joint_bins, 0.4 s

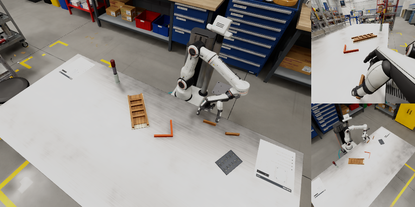R joints -74 0 109 -87 124 134, 367 304 831, 63 4 -78, 8 -100 1, 80, tips 22 -3 177, 21 135 178, 9 62 105, -14 57 94, -30 55 85. Torso joints 179. Base. Camera 1155 350 1847, -53 -32 -78, -52 86 0

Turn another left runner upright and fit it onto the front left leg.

120 136 125 131 122 135 148 128 128 128 128 128 128 128 128 128 128 128 128 128 128 128 128 128 128 128
